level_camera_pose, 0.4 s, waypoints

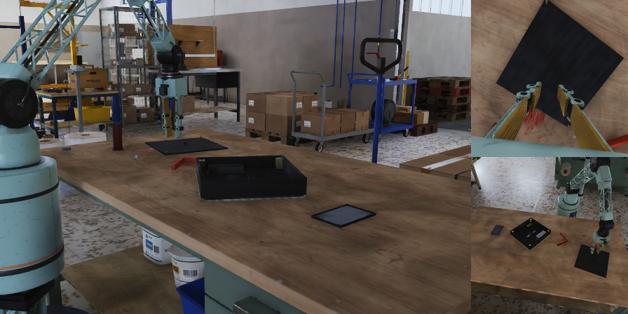R -277 350 2064, 2 100 2, 80 0 -60, 46. Base. Camera 419, 0 22 98, 100 0 0
R431588766502600502580500440046 B500500500

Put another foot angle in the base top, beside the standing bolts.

R414587732500600500566500425046
